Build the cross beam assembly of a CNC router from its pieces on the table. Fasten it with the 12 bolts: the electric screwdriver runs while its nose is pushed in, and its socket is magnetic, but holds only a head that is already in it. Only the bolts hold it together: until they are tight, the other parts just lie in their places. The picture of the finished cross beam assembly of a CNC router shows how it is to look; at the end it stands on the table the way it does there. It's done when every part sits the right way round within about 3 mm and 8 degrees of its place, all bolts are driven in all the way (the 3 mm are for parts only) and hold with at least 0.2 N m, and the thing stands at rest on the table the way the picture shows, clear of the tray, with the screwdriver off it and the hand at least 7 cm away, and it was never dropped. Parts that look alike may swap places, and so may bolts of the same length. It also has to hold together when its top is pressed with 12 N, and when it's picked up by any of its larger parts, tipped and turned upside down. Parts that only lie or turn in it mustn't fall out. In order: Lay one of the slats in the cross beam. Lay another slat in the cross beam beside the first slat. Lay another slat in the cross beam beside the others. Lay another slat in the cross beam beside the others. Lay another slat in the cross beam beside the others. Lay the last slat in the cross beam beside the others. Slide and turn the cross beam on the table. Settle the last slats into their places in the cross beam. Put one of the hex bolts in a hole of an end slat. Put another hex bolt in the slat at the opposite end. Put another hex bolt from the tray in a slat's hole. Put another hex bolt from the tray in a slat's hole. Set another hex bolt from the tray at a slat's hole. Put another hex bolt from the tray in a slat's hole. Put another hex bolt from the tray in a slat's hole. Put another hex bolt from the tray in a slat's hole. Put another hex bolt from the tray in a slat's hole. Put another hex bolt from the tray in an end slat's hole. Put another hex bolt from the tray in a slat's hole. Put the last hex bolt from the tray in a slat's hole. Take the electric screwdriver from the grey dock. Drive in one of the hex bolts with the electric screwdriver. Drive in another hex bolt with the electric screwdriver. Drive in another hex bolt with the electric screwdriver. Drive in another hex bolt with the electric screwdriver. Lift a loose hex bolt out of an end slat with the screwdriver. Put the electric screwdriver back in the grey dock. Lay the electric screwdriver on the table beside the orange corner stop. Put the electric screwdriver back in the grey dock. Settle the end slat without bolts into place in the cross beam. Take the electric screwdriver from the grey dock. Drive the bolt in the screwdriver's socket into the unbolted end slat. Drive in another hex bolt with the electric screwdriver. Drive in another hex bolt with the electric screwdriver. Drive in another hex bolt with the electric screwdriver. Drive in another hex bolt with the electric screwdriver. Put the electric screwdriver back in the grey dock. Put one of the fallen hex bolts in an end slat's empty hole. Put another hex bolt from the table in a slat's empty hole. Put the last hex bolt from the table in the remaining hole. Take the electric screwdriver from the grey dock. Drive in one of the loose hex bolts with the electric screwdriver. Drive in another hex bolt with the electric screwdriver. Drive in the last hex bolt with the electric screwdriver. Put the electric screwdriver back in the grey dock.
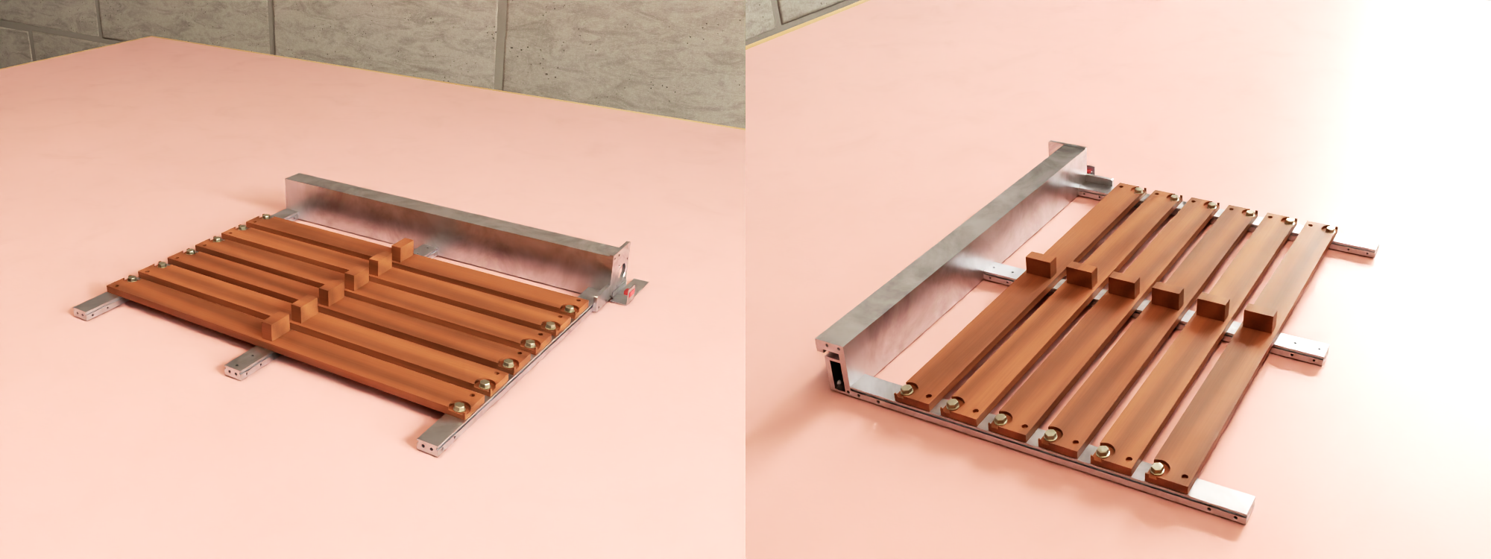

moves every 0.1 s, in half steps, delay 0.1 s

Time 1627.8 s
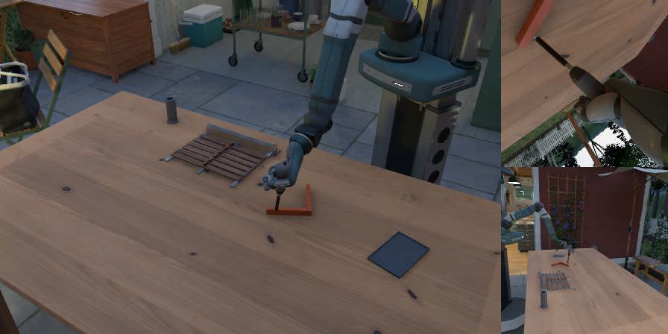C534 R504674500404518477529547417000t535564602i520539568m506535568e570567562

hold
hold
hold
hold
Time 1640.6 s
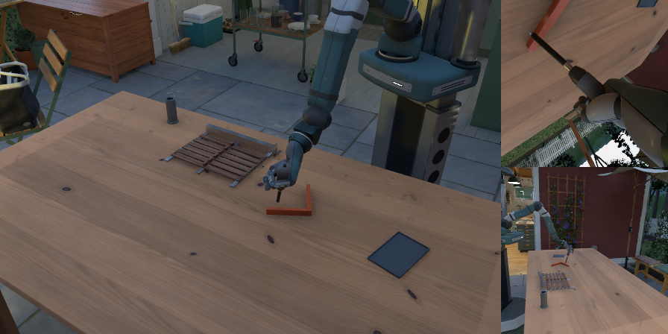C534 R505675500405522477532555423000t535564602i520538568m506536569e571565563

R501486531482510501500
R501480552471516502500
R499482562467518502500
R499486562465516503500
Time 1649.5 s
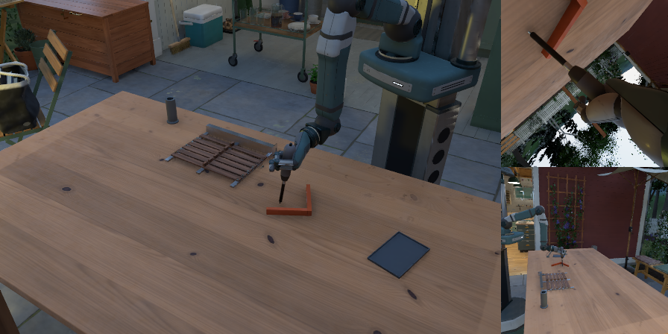C534 R509675526401503488513520403000t535564602i520538567m506536569e563575564

hold
hold
hold
hold
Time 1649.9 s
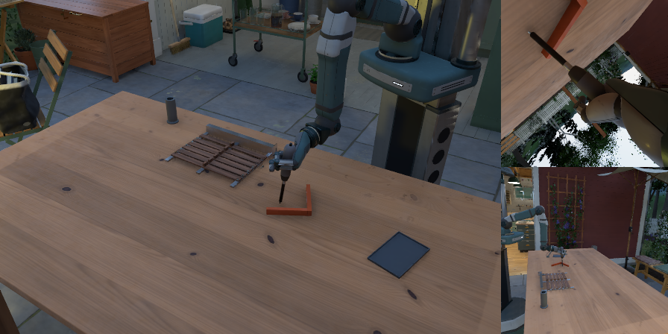C534 R509675526401503488513520403000t535564602i520538567m505536569e563575564

hold
hold
hold
hold
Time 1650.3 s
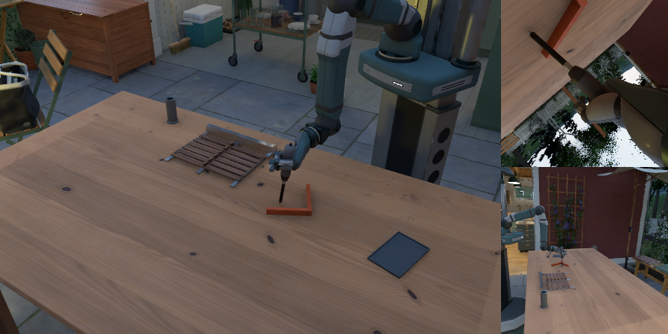C534 R509675526401503488513520403000t535564602i520538567m505536569e563575564

hold
hold
hold
hold
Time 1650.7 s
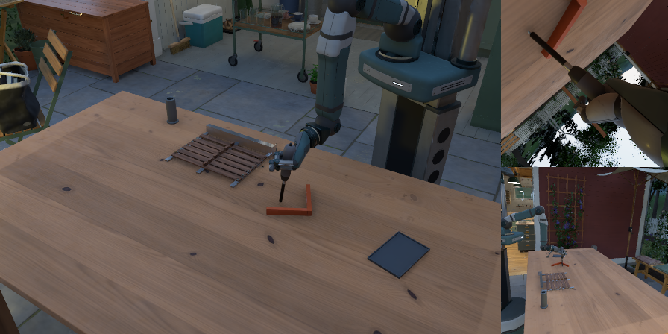C534 R509675526401503488513520403000t535564602i520538567m505536569e563575564

hold
hold
hold
R502500499
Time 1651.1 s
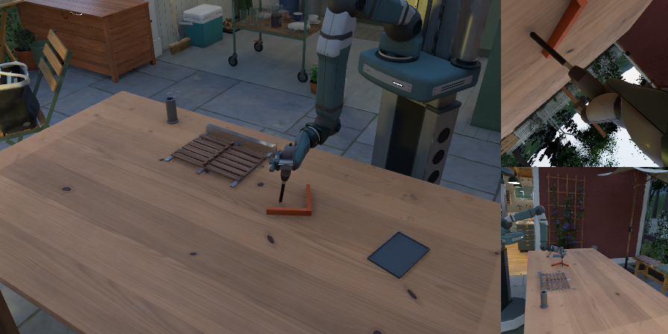C534 R509675526401503488513520403000t535564602i520538567m505536569e563575564

R504502498
R505502497
R505500497500498500500
R505500497
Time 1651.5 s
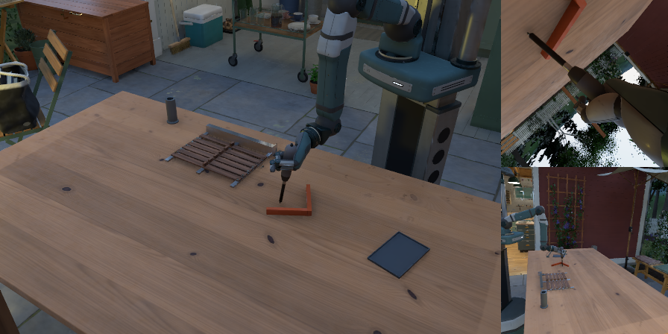C534 R510675525401503487513520403000t535564602i520538567m505536568e563575564

R504500498
R504502500
R505502497
R505502497
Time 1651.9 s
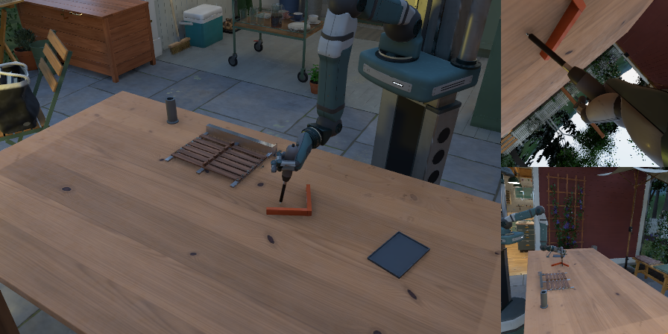C534 R511675525401502486514520403000t535564602i520538568m505536568e563575564

R504502498499500498500
R506502499
R506502499
R504502498498500496500
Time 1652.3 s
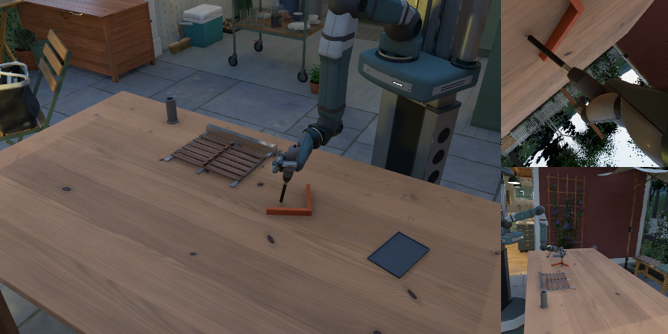C534 R512675524401502485515521403000t535564602i520538568m505536568e564576563

hold
hold
hold
Rm501509490
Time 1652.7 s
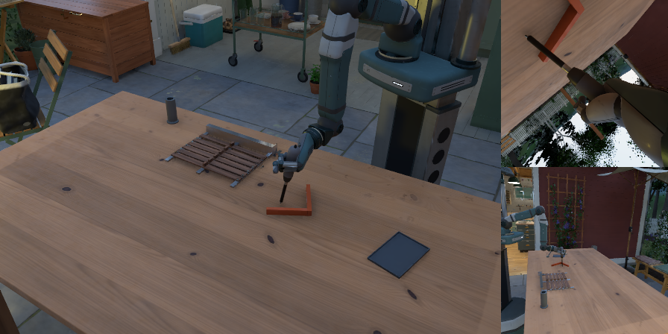C534 R512675524401502485515521403000t535564603i520538568m505536568e564576563

hold
hold
hold
hold
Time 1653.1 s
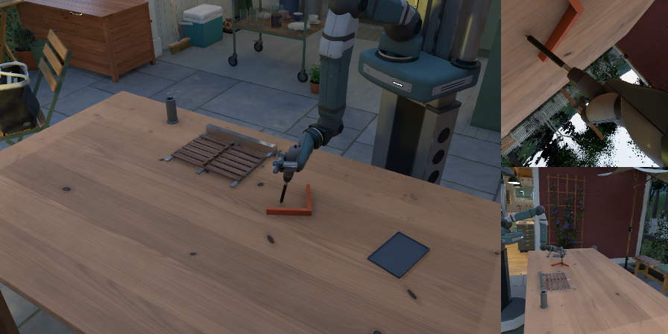C534 R512675524401502485515521403000t535564603i520538568m505536568e564576563

Rm501509490
Ri501507490
hold
hold
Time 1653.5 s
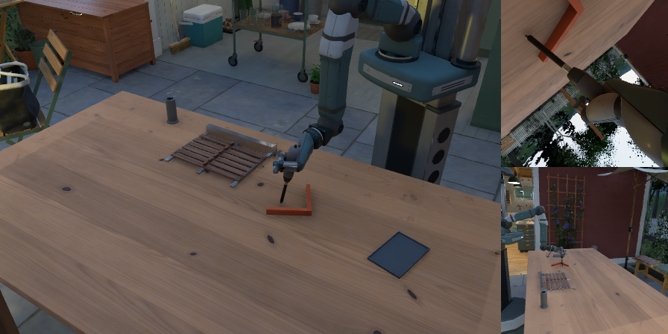C534 R512675524401502485515521403000t535564603i520538568m505536568e564575563

hold
hold
hold
Ri502507490
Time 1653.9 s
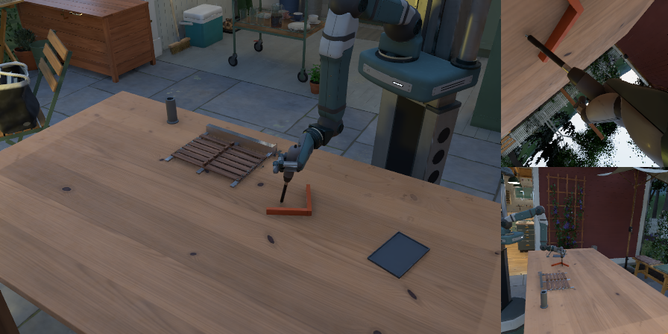C534 R512675524401502485515521403000t535564603i520538568m505536568e564575563

hold
Rm501509490
hold
hold
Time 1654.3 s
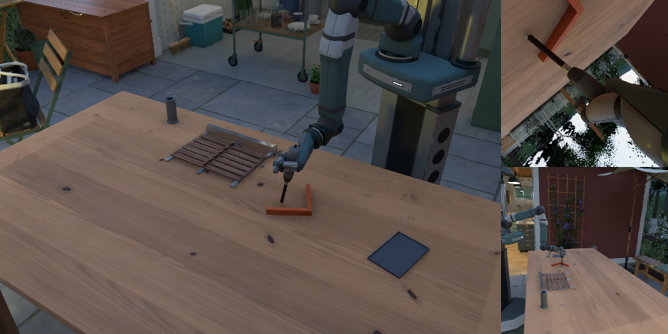C534 R512675524401502485515521403000t535564603i520538568m506535568e564575563

hold
Ri501508490
hold
hold
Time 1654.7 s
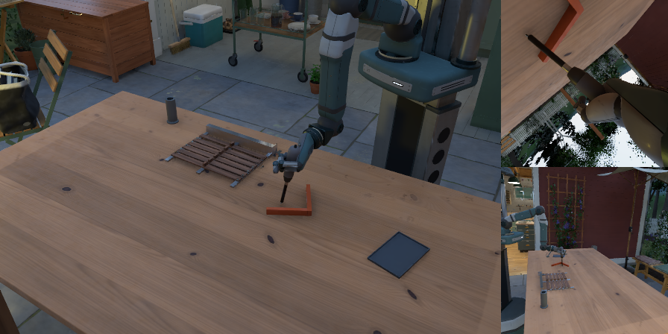C534 R512675524401502485515521403000t535564603i520538567m506535568e564575563

hold
Ri500508490
hold
hold
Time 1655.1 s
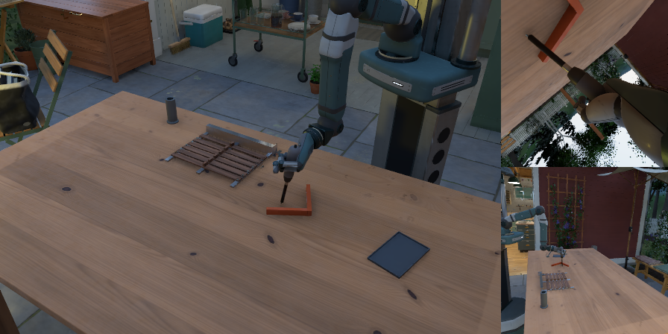C534 R512675524401502485515521403000t535564603i520538568m506536568e564575563

hold
hold
hold
Rm501509491
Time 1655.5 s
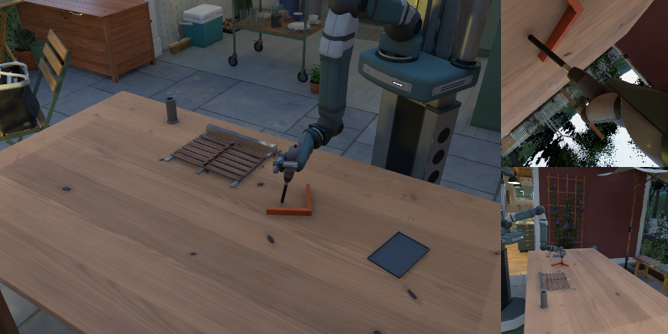C534 R512675524401502485515521403000t535564603i520538568m506536568e564575563

hold
hold
hold
Ri501508490
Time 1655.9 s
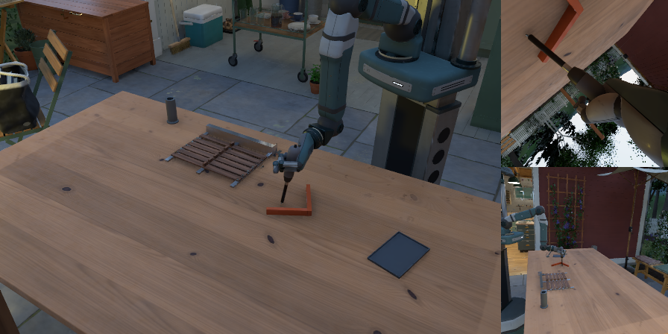C534 R512675524401502485515521403000t535564603i520538568m506536569e564575563

hold
hold
hold
hold
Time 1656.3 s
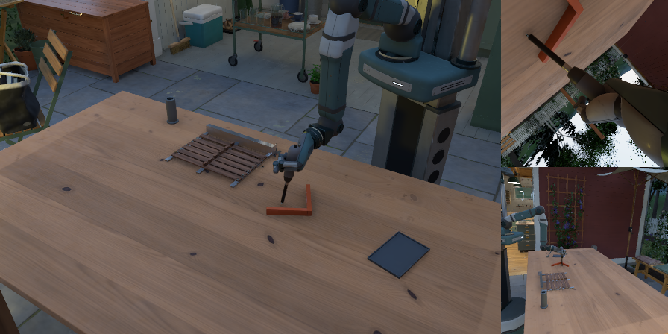C534 R512675524401502485515520403000t535564603i520538568m506536569e564575563

hold
Rm500509490
hold
hold
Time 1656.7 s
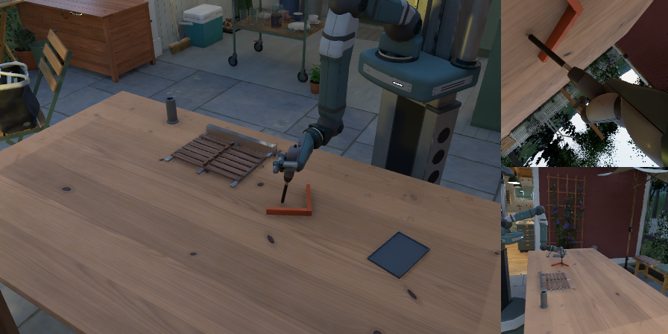C534 R512675524401502485515520403000t535564603i520538568m505536569e564575563

hold
hold
hold
R503502501i502507490
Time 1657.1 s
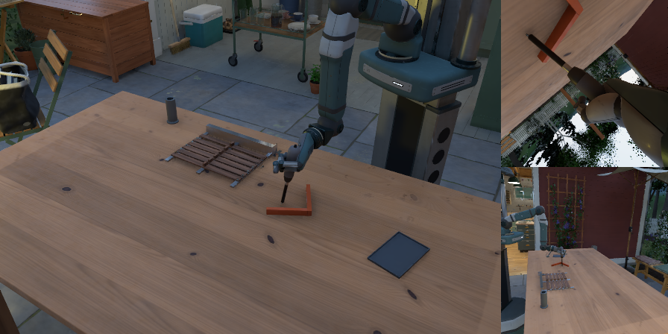C534 R512675524401503485515520403000t535564603i520538568m505536569e564575563

hold
R504504498497500499500
R504504498
R504504498499500498500
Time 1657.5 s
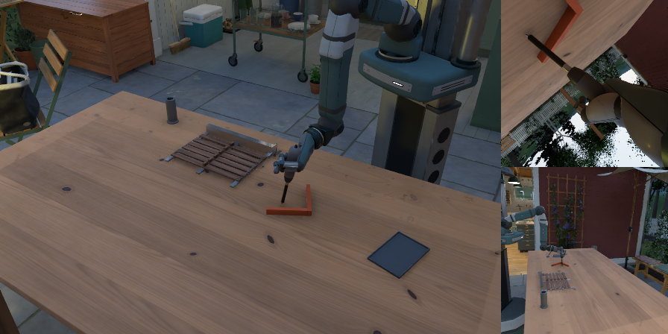C534 R513675524401502485515520403000t535564603i521538568m505536568e564576563

R505502497i501508491
R505504497
R505504497496500497500
hold
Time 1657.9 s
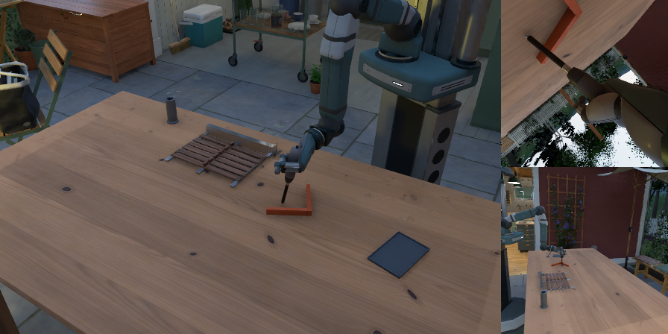C534 R513675523401502484516521404000t535564603i520538568m505536568e564576562

Ri501508490
hold
Rm501509490
hold
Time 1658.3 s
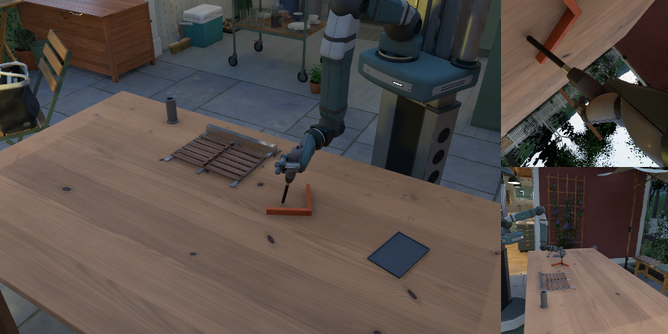C534 R514675523401501484516521404000t535564603i520538568m505536568e564576562

hold
hold
hold
hold
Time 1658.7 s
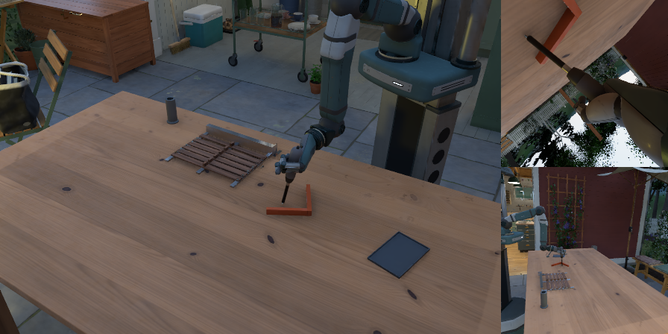C534 R514675523401501484516521404000t535564603i520538568m505536568e565576562

hold
hold
hold
hold
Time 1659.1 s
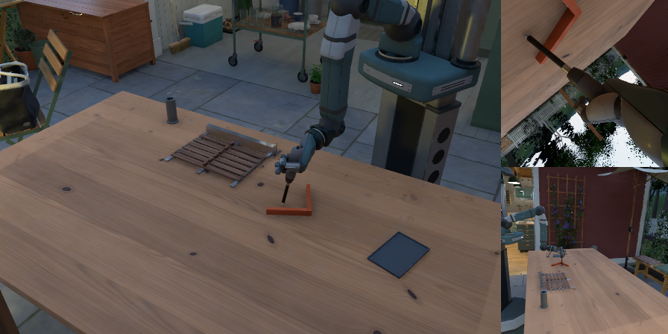C534 R514675523401501484516521404000t535564603i520538568m505536568e565576562

Ri500508490
hold
hold
hold
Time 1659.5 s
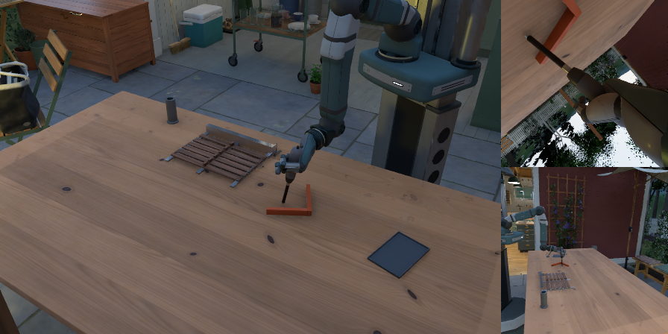C534 R514675523401502484516521404000t535564603i519538568m505536568e565576562

hold
R501504502498500496500i501507490
hold
R500502500m502509490
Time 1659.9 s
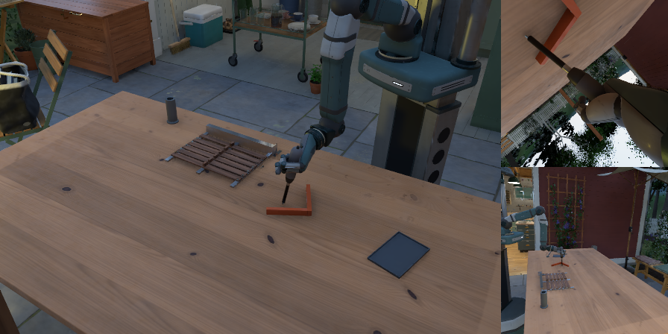C534 R514675523401502484516521404000t535564603i520538568m505536568e565576562

hold
R502504499i501507490
R504504500
R506504499
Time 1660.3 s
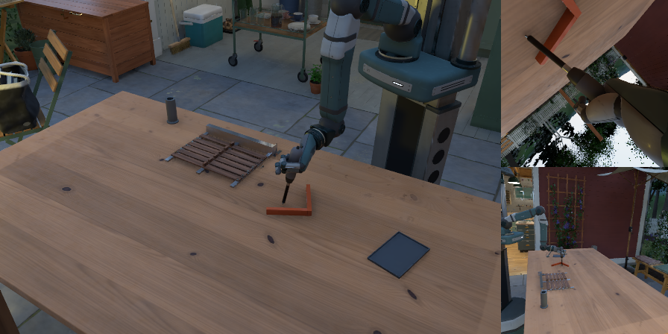C534 R514675523401502484516521404000t535564603i520538568m506536568e565576562

R505504497m501509490
R505506497496500497500
hold
R504506500m500509491
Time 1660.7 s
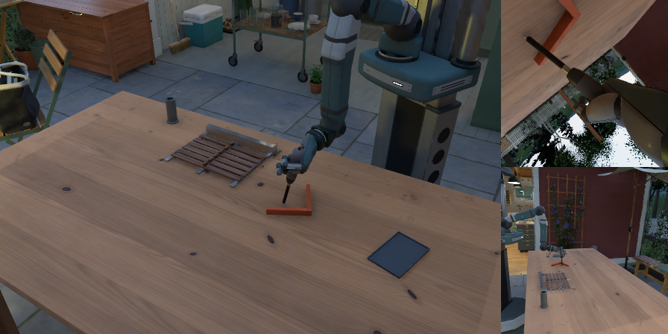C534 R515676522402501483517521404000t535564603i520538568m506536568e565576562

R504506500i502508490
R503506501497500495500
Rm501509490
hold
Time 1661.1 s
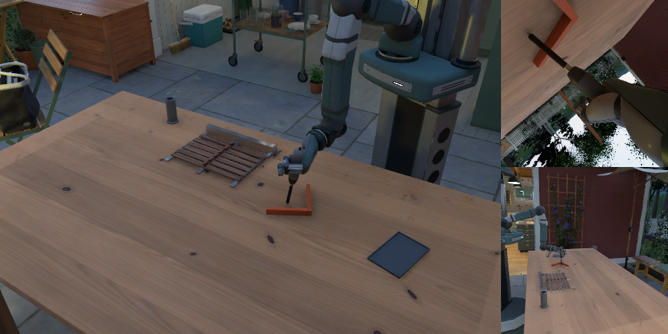C534 R515676522402502482518521404000t535564603i521538567m505536569e565576561

hold
R499504503
Ri500507490
hold
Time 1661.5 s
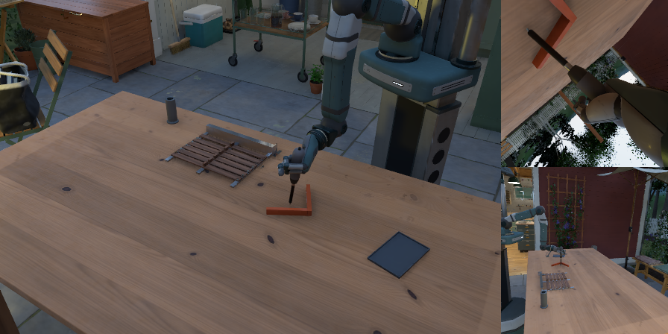C534 R516676522402504482518520404000t535564603i521538567m506536569e566575561

hold
hold
Rm500508489
hold
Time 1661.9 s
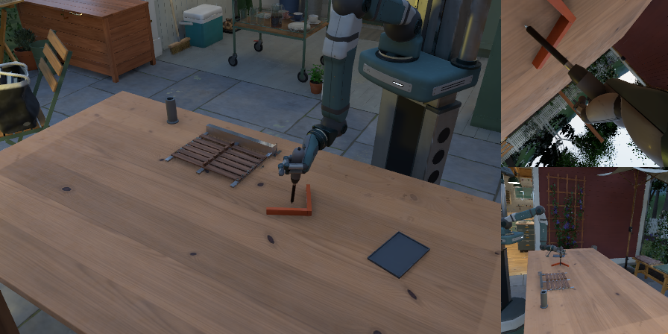C534 R516676522402504483518520404000t535564603i520538567m506536569e566575562

hold
Rm500508489
hold
R498504501497500504500
